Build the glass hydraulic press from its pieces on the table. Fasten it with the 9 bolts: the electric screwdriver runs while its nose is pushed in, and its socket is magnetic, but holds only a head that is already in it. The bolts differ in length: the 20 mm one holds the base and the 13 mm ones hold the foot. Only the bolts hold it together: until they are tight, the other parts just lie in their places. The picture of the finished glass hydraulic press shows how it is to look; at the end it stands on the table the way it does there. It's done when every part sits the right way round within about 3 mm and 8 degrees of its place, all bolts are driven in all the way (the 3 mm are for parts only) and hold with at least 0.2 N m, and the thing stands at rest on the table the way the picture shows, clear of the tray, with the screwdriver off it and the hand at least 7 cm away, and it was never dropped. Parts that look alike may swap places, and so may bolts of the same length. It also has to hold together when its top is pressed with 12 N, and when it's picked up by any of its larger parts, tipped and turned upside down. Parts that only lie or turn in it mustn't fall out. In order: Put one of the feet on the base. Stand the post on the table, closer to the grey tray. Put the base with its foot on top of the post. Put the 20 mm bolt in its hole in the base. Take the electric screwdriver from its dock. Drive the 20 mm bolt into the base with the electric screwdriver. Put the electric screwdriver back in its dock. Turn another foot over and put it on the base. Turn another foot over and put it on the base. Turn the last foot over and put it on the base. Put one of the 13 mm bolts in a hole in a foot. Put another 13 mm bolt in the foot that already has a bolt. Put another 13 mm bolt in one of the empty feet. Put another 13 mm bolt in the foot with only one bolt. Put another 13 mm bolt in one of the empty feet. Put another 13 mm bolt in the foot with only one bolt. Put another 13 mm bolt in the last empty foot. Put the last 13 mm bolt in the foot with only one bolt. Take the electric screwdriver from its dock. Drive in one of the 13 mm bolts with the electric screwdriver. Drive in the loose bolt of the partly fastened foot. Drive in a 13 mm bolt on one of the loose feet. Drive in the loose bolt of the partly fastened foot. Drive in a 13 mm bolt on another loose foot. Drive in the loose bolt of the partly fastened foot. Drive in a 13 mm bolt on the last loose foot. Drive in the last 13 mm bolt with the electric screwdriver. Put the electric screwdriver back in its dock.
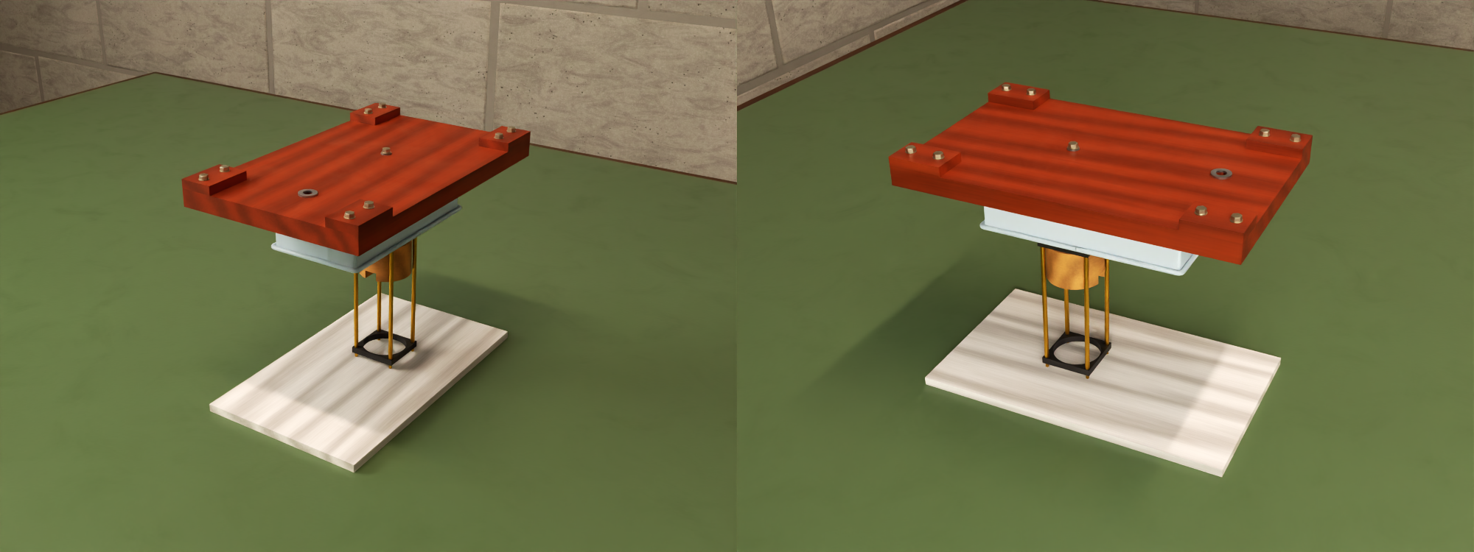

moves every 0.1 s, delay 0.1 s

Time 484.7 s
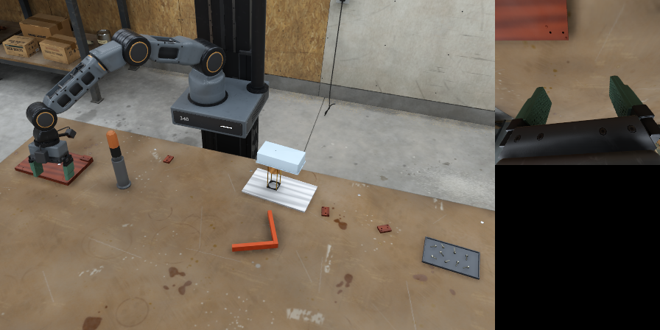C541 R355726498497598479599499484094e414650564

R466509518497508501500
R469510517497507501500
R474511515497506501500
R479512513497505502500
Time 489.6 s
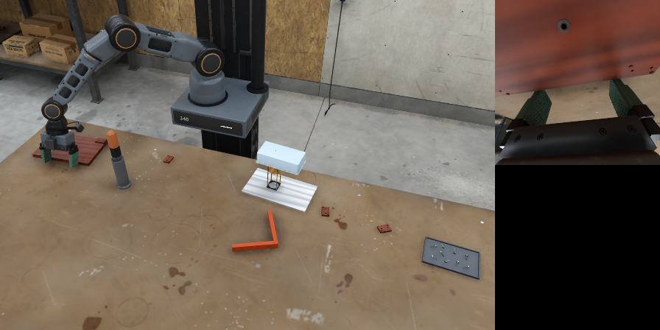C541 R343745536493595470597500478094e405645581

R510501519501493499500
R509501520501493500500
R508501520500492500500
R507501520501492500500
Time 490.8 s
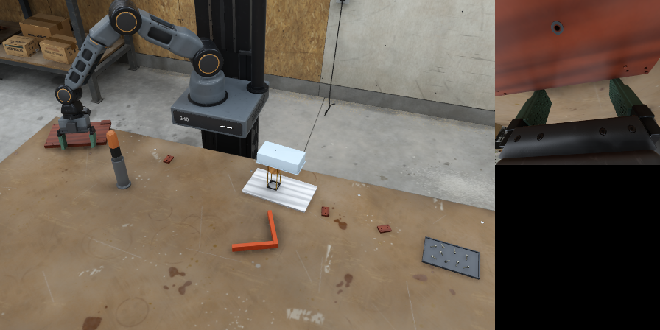C541 R352745559504595469599500511094e406636593

R502501521501492500500
R501501521501492501500
R500501519500493501500
R500501517500494501500
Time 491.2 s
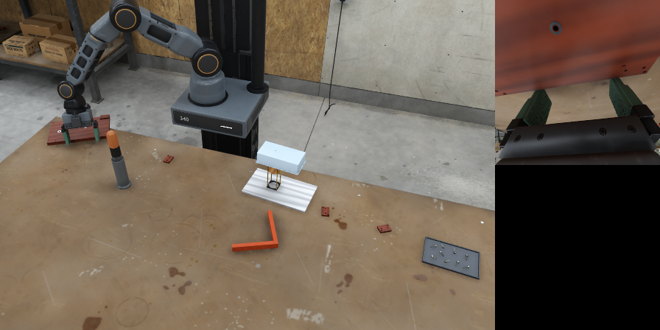C541 R353745567507595469597500522094e406635597

R500501513501495500500
R500501509501497500500
R499501505
hold
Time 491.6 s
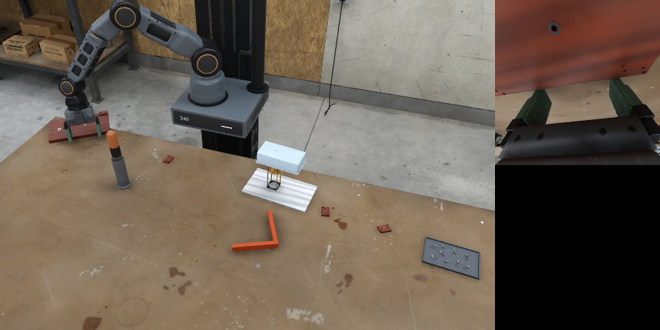C541 R354745572509595470596500529094e405635599

hold
hold
hold
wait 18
R501498498
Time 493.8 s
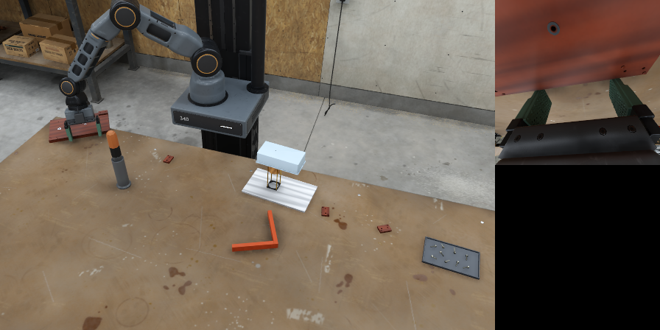C541 R354745573509595470596500530094e405635600

R502495495
R502488494500500500500
R501482496
R499480503497499502500
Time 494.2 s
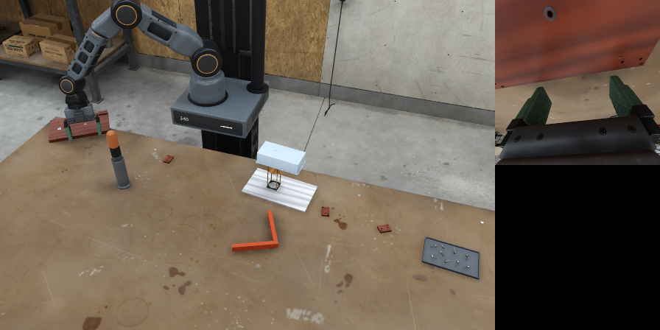C541 R354742572509595470596500530094e407634599

R497481510494498503460
R496483518492496505460
R495485522491496507460
R495486527490495508500
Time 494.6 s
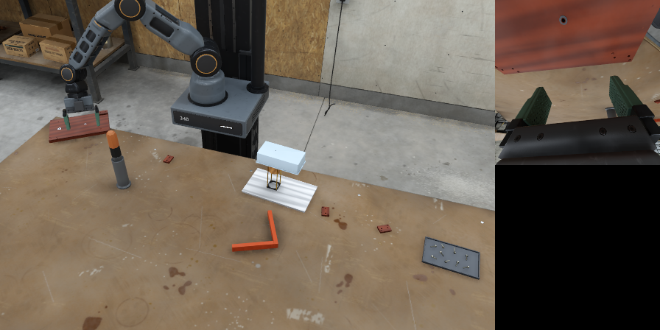C541 R353734577505592462594508533094e410629603

R495487530489495509500
R495488532488495510460
R496490533488495511460
R497492533489495512468
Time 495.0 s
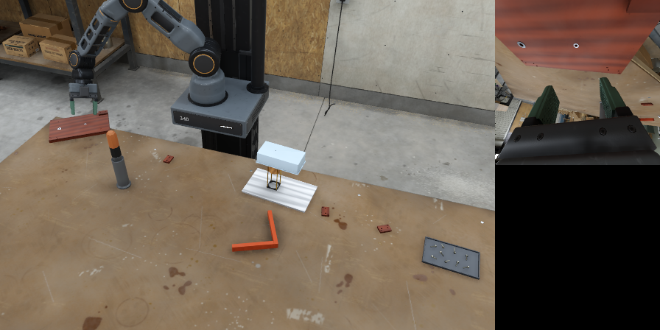C541 R351728590496585447589527537062e412626613

R498493534489495513500
R499495533488496514500
R500497532489496514500
R501499531490496515500
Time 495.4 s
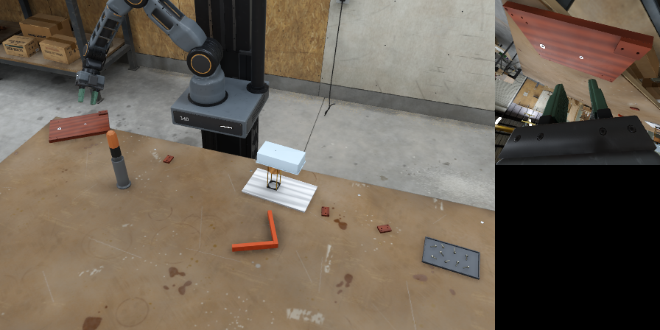C541 R351726604484573433579550535034e413626623

R502502530489497515500
R503504529489497516500
R503506527490498516500
R503509523491498517500
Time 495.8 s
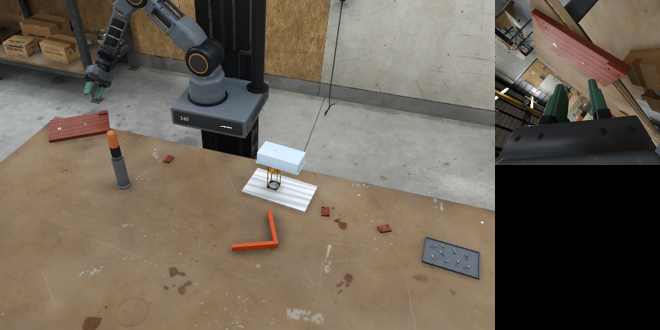C541 R351726617472556422563572529034e413630634

R503512521491499517500
R503514518491499517500
R504515515491499517500
R503517512492500517500
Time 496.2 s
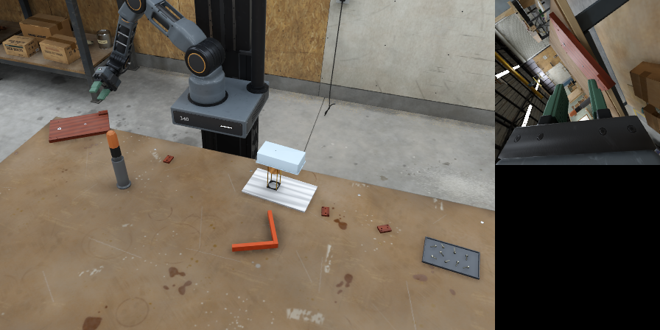C541 R353732625462537415542588520034e410639645

R502517509492500516500
R502518506493500516500
R501518503493500515500
R499517499493501514500
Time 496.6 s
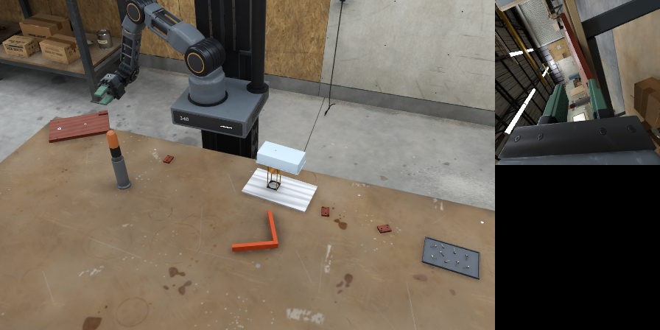C541 R354739629456517412520598509034e407652652

R497516495494501513500
R495513490495500510500
R493510485496500508500
R489505478
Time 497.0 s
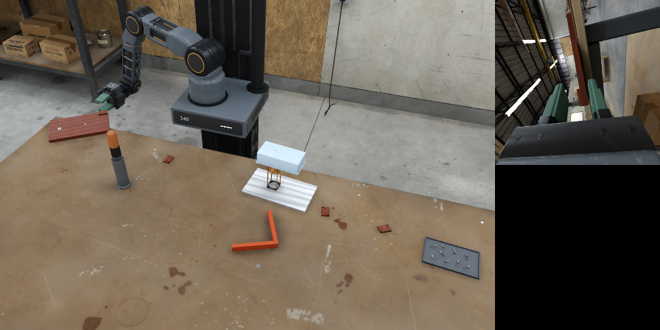C541 R352745626454502411502600501034e403665654

R487502474
R489500476
R492500483
R496499491
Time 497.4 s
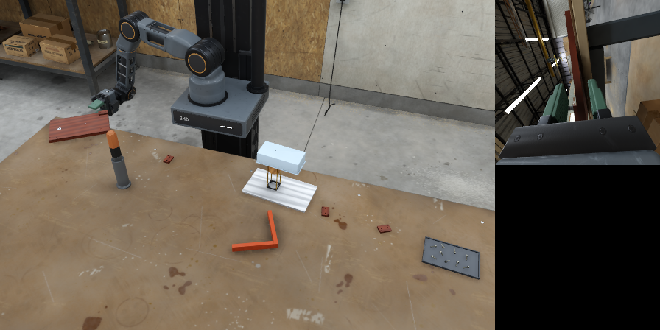C541 R348746616454500411500600500034e399667647

hold
R500500500
hold
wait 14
R498500496
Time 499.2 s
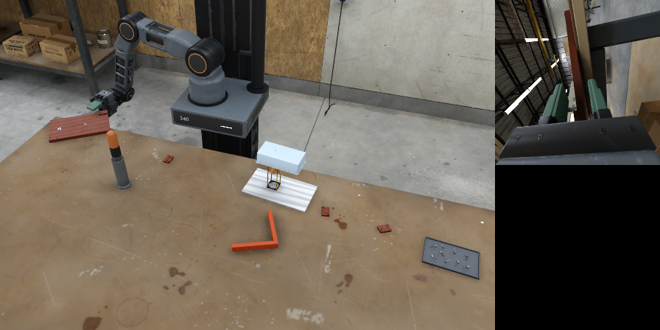C541 R347746615454500411500600500034e398667646

R495500490
R493500486
R493500486
R494500489
